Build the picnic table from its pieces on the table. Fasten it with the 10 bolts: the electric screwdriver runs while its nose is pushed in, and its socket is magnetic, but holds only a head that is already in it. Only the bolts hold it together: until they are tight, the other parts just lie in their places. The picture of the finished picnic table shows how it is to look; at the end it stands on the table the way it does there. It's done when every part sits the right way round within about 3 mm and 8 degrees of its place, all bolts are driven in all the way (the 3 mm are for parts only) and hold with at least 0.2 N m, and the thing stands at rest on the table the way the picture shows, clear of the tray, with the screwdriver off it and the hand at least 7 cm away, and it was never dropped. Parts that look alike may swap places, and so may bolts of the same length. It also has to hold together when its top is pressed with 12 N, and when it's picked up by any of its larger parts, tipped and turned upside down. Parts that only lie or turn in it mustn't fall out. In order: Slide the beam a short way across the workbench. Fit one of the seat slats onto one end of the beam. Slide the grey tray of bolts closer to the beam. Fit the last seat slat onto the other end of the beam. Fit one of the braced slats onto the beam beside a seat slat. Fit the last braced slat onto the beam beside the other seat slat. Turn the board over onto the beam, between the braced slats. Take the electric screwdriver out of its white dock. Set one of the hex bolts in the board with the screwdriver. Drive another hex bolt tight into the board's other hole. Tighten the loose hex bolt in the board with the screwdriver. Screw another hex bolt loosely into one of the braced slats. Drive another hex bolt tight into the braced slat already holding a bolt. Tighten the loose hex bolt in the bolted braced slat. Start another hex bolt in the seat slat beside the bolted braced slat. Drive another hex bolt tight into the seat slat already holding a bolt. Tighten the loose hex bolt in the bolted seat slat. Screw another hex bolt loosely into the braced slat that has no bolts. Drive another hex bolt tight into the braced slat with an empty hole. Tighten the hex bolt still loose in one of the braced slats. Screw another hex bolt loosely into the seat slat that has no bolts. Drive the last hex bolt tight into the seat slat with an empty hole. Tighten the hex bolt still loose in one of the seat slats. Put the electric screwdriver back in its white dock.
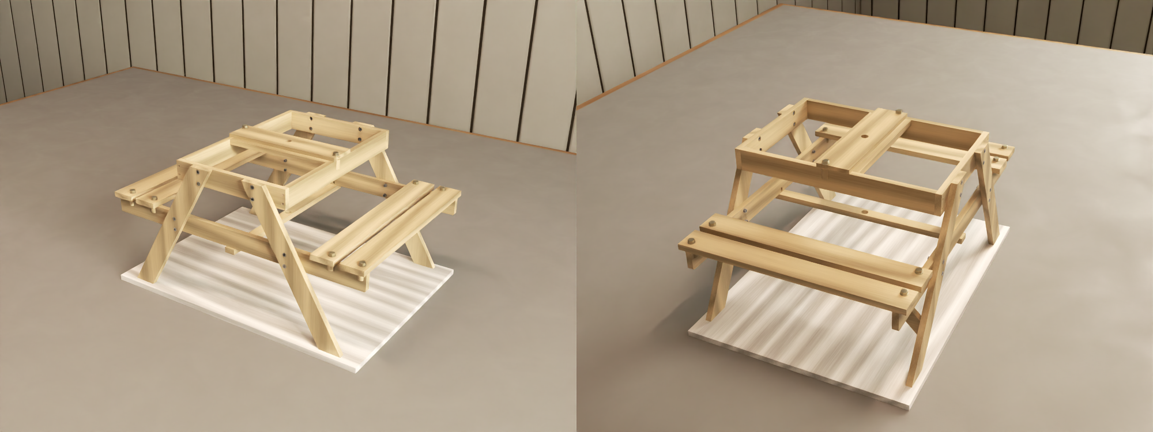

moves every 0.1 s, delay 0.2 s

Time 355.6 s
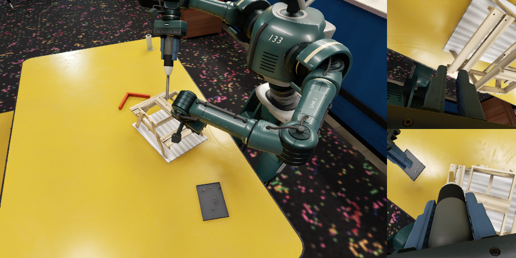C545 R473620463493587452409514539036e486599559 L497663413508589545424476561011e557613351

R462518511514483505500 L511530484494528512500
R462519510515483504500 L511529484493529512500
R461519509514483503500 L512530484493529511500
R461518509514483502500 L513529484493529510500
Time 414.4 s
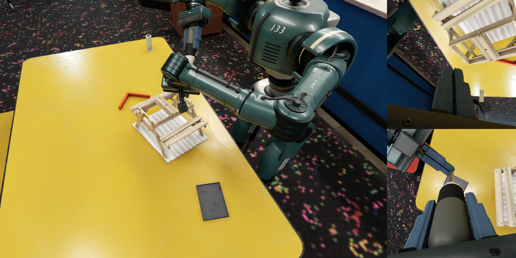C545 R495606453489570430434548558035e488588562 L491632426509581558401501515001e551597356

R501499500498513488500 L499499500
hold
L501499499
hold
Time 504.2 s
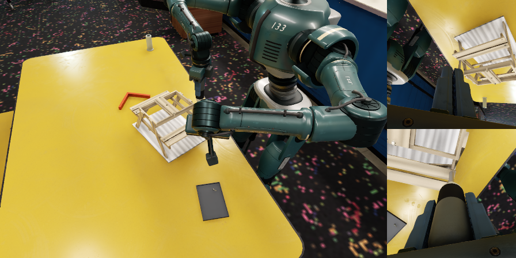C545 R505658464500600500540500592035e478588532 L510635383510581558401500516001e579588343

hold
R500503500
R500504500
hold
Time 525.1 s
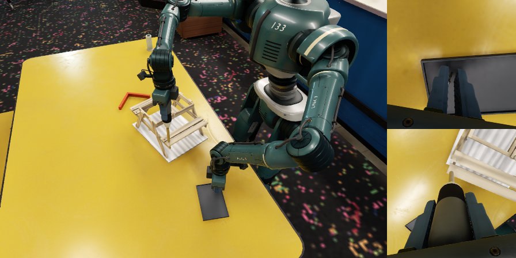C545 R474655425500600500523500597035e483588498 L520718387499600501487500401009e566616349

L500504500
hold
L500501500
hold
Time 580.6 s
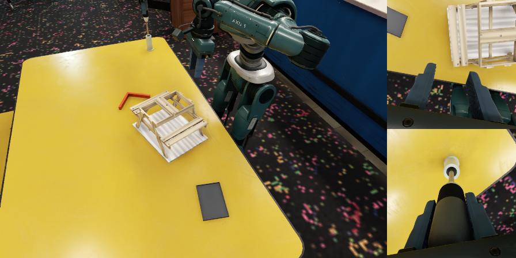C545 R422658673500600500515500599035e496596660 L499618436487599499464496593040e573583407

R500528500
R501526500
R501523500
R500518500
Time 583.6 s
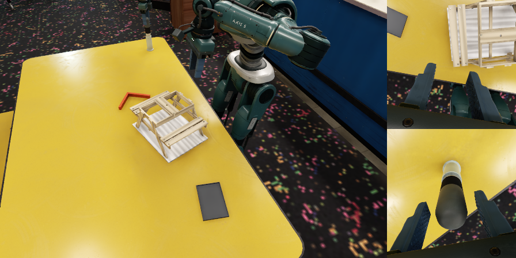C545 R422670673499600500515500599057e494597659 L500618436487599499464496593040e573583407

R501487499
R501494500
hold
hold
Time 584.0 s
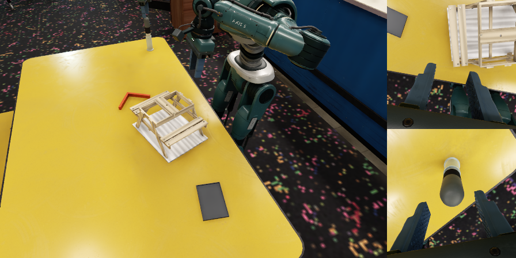C545 R422660673499600500515500599057e496597660 L499618436487599499464496593040e573583407

hold
R500500500
hold
hold
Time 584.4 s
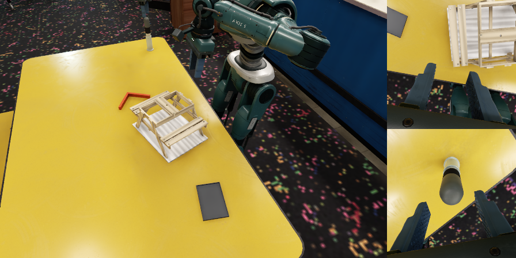C545 R422660673499600500515500599057e496597660 L499618436487599499464496593040e573583407

hold
hold
hold
hold
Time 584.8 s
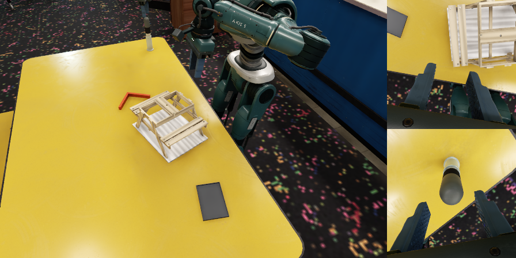C545 R422660673499600500515500599057e496597660 L499618436487599499464496593040e573583407

done
